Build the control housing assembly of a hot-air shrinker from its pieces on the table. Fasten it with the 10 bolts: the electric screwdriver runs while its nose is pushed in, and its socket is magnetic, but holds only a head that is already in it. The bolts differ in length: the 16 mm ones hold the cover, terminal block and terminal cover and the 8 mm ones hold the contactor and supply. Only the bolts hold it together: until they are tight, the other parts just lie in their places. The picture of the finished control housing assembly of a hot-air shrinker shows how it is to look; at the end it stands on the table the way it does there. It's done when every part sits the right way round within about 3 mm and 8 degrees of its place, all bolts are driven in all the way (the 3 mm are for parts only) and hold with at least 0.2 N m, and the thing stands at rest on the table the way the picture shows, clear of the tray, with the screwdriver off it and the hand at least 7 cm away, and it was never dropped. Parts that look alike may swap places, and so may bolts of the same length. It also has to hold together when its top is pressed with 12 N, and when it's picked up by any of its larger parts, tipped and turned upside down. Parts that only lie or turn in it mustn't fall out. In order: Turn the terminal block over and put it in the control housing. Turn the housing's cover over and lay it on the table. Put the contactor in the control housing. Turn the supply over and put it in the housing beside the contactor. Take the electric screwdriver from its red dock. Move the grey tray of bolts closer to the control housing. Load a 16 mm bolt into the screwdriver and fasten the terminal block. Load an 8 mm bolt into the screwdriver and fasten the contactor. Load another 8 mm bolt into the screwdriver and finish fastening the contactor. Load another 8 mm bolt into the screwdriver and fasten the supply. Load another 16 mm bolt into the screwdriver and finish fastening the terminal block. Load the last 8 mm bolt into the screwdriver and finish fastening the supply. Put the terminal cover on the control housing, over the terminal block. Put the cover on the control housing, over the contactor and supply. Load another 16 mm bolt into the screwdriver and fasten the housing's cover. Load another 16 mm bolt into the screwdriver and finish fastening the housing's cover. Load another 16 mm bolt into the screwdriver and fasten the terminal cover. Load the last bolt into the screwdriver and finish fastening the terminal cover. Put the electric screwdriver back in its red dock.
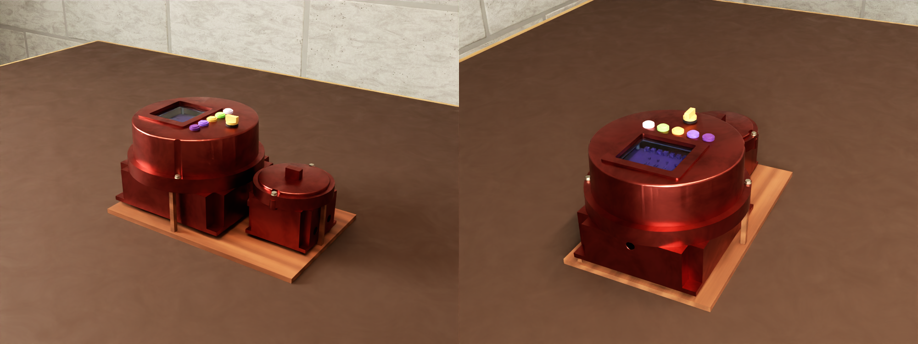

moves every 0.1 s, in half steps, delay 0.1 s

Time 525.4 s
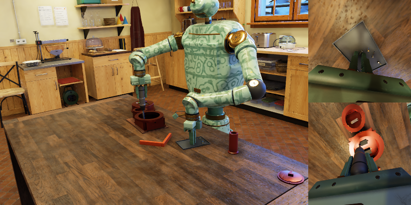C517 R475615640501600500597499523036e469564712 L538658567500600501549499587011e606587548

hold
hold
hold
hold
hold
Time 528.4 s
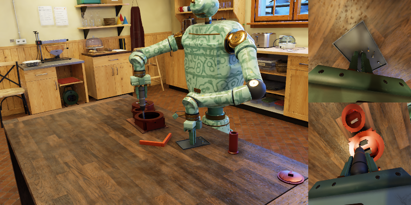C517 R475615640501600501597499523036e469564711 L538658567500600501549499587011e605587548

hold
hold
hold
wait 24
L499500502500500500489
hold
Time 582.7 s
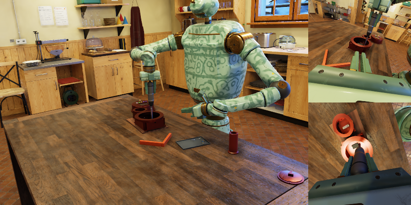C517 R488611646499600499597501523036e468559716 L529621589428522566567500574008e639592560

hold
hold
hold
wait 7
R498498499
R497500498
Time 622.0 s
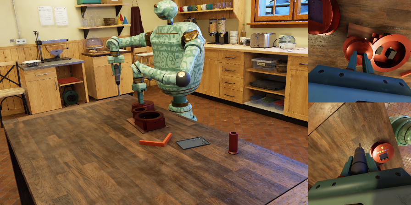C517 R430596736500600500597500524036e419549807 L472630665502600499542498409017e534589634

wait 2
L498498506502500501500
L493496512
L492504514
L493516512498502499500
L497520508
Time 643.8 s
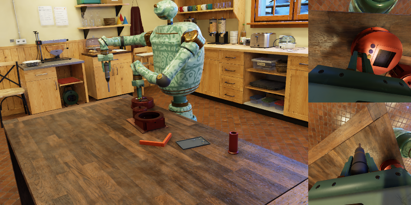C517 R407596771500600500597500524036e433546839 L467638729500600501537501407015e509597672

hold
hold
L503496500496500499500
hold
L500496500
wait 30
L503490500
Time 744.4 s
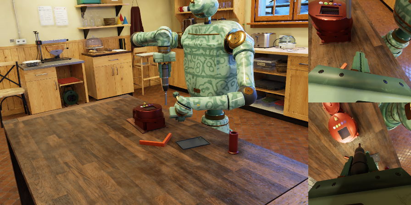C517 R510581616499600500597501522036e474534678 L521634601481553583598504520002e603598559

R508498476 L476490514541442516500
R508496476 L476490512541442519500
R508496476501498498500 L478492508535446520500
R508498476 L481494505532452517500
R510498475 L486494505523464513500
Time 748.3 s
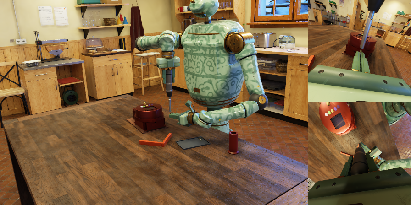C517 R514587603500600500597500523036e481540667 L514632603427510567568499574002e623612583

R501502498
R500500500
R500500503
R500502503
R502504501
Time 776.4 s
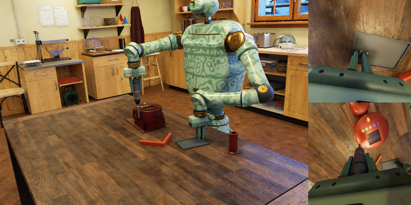C517 R470599620502600502597498523036e469553691 L549658578500600500404500472011e618594556

hold
R500506500 L500500500
R500508500
hold
hold
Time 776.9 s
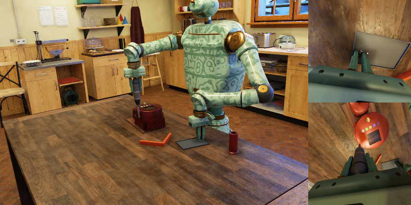C517 R470600620502600502597498523036e469553691 L549658578500600501404500472011e618594556

hold
hold
hold
hold
hold
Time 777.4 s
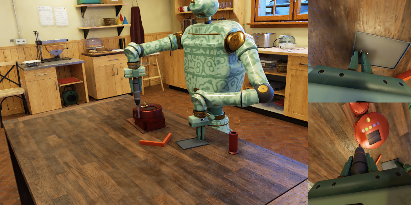C517 R470600620502600502597498523036e469553691 L549658578500600501404500472011e618594556

hold
L500500500500500500489
hold
hold
hold
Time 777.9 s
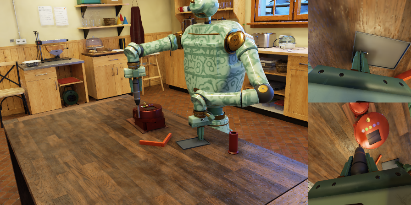C517 R470600620502600502597498523036e469553691 L549658578500600501404500472002e618594556

hold
hold
hold
hold
hold
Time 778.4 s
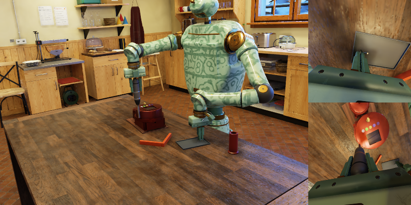C517 R470600620502600502597498523036e469553691 L549658578500600501404500472002e618594556

R500506500
hold
hold
hold
hold
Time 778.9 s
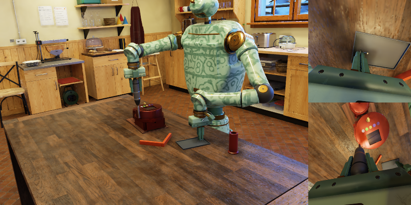C517 R469600620502600502597497523036e469553691 L549658578500600501404500472002e618594556

hold
R502506501
hold
hold
hold
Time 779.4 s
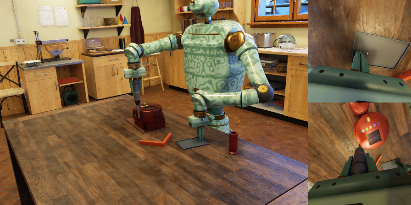C517 R470600620502600502597498523036e469553691 L549658578500600501404500472002e618594556

R500506500
hold
hold
hold
hold
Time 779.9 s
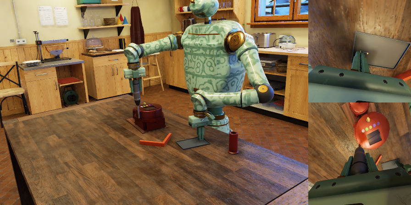C517 R470600620502600502597498523036e469554691 L549658578500600501404500472002e618594556

R502506501
hold
hold
hold
hold
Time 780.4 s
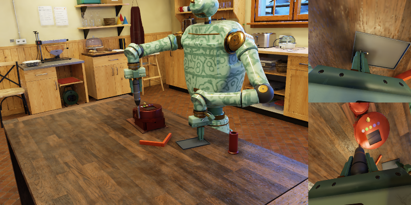C517 R470601620502600502597498523036e469554691 L549658578500600501404500472002e618594556

hold
hold
hold
R500506500
hold
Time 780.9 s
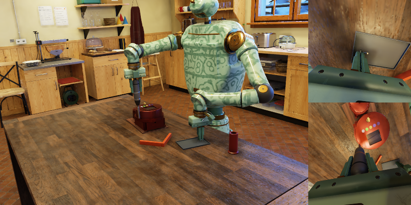C517 R470601620502600502597498524036e470554691 L549658578500600501404500472002e618594556

hold
hold
hold
hold
R500506500
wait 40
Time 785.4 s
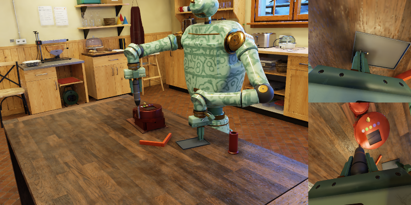C517 R470601620502600502597497523036e470554691 L549658578500600501404500472002e618594556

hold
L500498500
R500500500 L500488500
R500494500 L500474500500498500500
R500486500 L496468502500484500500
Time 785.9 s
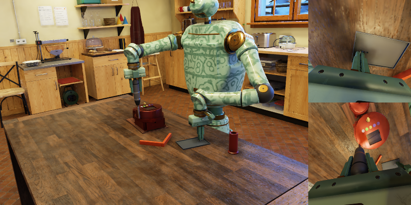C517 R469600620502600502597497523036e469553691 L549655577500600501404500472002e618593555

R500478497 L491468505501466498500
R498454496 L483472512501444498500
R497434498 L479474517498426499500
R498424499 L477476520498414499500e470512509
R504424498 L473474522500406500500
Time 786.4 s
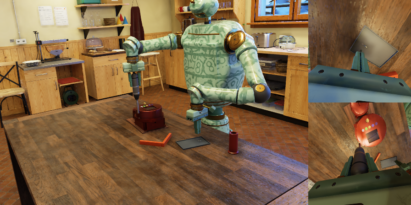C517 R469588620502600502597497523036e469544690 L544648581501600500434501425002e612594555

R515446494 L473476522500404500500
R526470490 L474478520500404500500
R531488489499500502500 L477482520502406494500
R531494489e503504490 L478482518506410489500e456498501
R533498490 L482484519509416482500
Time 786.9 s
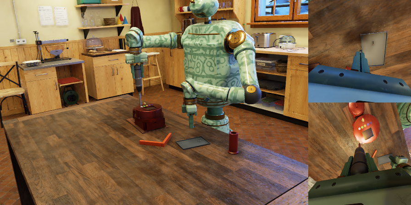C517 R475580617501600501597498522036e470539688 L538642586504600503514502401002e602594556

R536500490 L485486519512424474500
R536498490 L484486521518428471500
R533498490 L484488523521430470500
R533498490 L483488525527432472500e479492501
R535498491 L483488525531434476500
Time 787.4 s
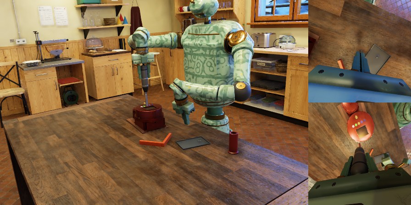C517 R484581614501600501597498522036e471539684 L533639591521594528574504433002e591590554

R534498489 L483490525534438479500
R534498489499500502500 L482490524538440484500
R534498489 L479490524541442486500e531522509
R534496489 L477490523543442490500
R533496490 L476490522542442495500
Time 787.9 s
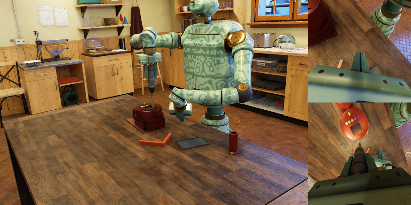C517 R493581611501600501597499522036e473538680 L527636598508573568599504485002e596594556

R531496489 L472490519544440499500
R531498489 L472492516543442506500
R533498490497500500500 L471492515543442510500e568544546
R535498491 L471492515541442516500
R535496491 L470492512540442521500
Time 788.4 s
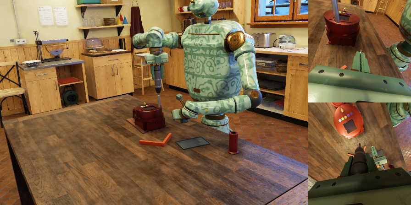C517 R500581608500600500597500522036e475537676 L520634601468543584594503535002e608601562

R531496489 L473492509537444521500
R533498487 L476492504532450517500
R533500487 L482494504523462513500
R531498489 L490496503515474509500
R530500491499500502500
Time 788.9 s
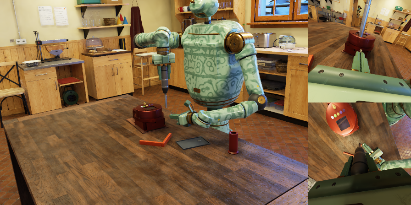C517 R510582605500600500597500522036e479535670 L514632602428512568569499573002e622612582

R530502491 L500498503
R521506493e508512486 L499498502500500500500
R507512498
R500514500
R499510502
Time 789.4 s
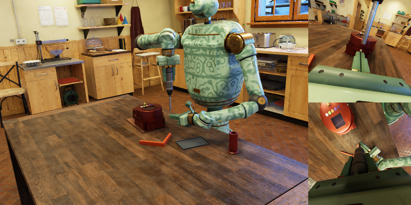C517 R514585603500600499597500522036e481538667 L513632603427511567567499574002e623613583

R502506501
R502504501
R502502501
R502498501 L502498501
hold
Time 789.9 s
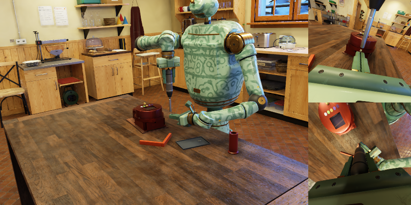C517 R514586603500600499597500522036e481539667 L514632603427511567568499574002e623613583

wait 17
R502498501
R502500501
R501504498
R501506498
R502504501
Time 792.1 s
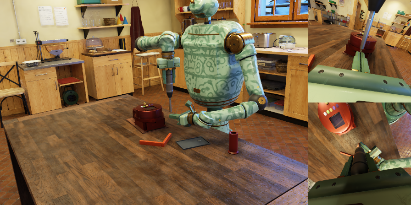C517 R514588603500600499597500522036e481540667 L514632603427511567568499574002e623613583

R500502503
hold
R502500501
R502500501
R502502501
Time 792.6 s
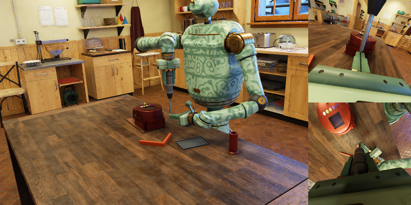C517 R514589603500600499597500522036e481541667 L514632603427511567568499574002e623613583

R500504500500494500500
R500502500500468500500
R500502500500438500500
R500502500500422500500
R500500500500420500500e507538498
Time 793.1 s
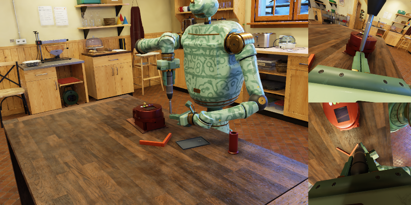C517 R514589603500600499586500551036e481543667 L514633603427511567568499574001e623613583

R499500502500420500500
R499502502500420500500
R500504500500420500500
R500502500500432500500
R500500500500488500500e502512497
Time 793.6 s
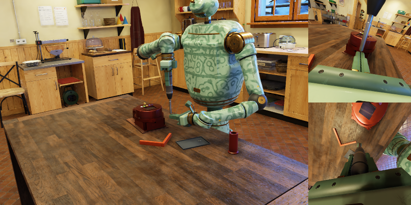C517 R513589603501600500524500597036e483552666 L514633603427511567568499574002e623612583

R502502501500546500500
R502500501500574500500
R502500501500578500500
R503500502502580501500e496472502
R503498502502578501500
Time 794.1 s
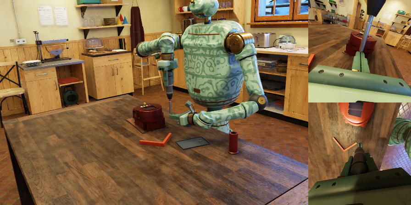C517 R514589603501600499575500566036e481547667 L514633603427511567568499574002e623613583

R502498501500578500500
R502498501500572500500
R502496501500546500500
hold
R500496500500502500500
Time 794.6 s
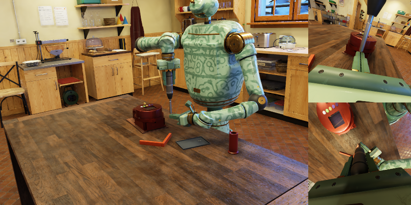C517 R514589603500600499597500522036e481540667 L514632603427511567568499574001e623613583

hold
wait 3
R502496501
R502494501
hold
hold
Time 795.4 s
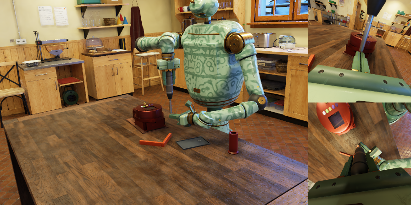C517 R514588603500600499597500523036e481540667 L514632603427511567568499574002e623613583

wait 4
R502494501
R502490501
R502488501
R502488501
R502490501
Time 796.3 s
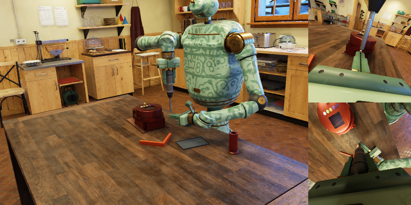C517 R514587603500600499597500523036e481539667 L514632603427511567568499574002e623613583

hold
hold
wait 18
R499500502
R499504502
R499506502
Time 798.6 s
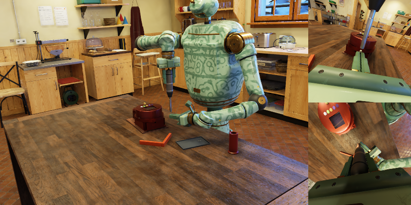C517 R514587603500600499597500523036e481539667 L514632603427511567568499574002e623613583

R499506502
hold
R500500500
R500500500
R502502501
